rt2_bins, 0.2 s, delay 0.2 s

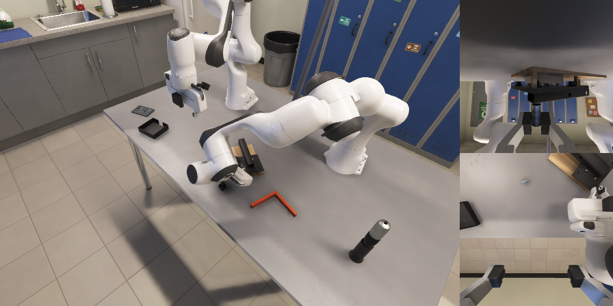R 577 -130 305, 0 0 -100, 0 100 0, 80. L 484 83 66, -87 3 -50, -3 -100 0, 11. Camera 1023 556 841, -51 -51 -69, -72 69 2

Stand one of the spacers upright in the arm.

0 128 128 128 128 128 128 0 128 128 127 128 128 128 255
